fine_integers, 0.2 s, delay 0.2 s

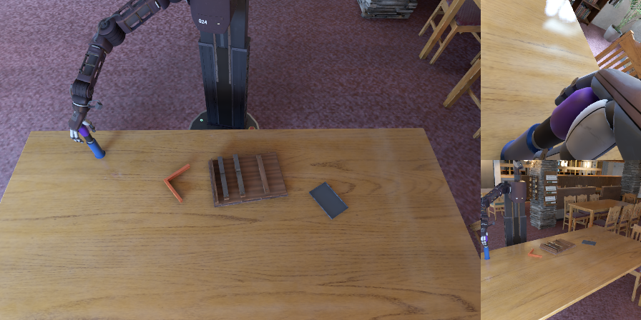R 617 -426 153, 4 10 -99, 91 -41 0, 53, tips 12 6 105, 20 72 105, 5 72 105, -8 34 57, -18 33 49. Base. Camera 1221 345 1180, -52 -9 -85, -21 98 2
61745,-42561,15265,-25838,-16656,-1411,5316,1249,643,10479,1954,7242,10526,507,7196,10521,-844,3376,5700,-1778,3337,4913,0,0,0

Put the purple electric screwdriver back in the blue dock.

61727,-42506,15749,-25845,-16660,-1413,5619,1254,461,10473,1951,7381,10518,504,7316,10520,-844,3380,5623,-1782,3236,5038,-1,-8,1
